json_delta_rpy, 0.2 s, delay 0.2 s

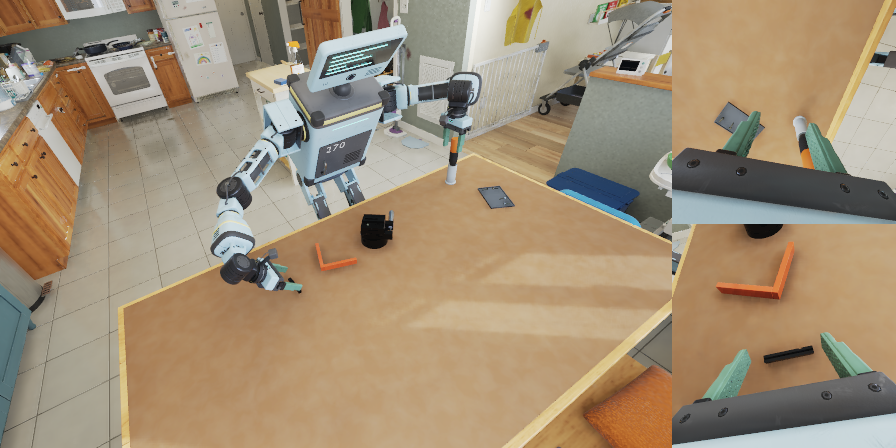R 511 -480 807, -6 70 -71, 100 8 0, 92. L 447 284 1009, 0 0 -100, -100 1 0, 60. Base. Camera 1265 -639 1617, -70 33 -63, 50 86 -11

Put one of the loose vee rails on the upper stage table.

{"right": {"position": {"x": 0.6, "y": -3.5, "z": -12.1}}}
